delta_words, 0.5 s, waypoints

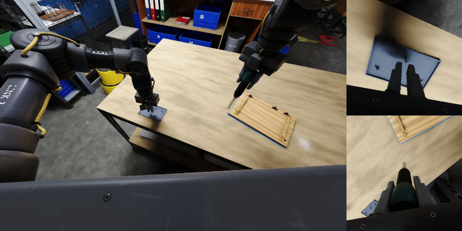R 272 299 343, 0 100 0, 58 0 -81, 36. L -129 532 384, 0 100 0, -97 0 24, 11. Base. Camera 575, 0 84 54, 100 0 0

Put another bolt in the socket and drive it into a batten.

R up 1 close 35 L left 1 down 15 B500500500
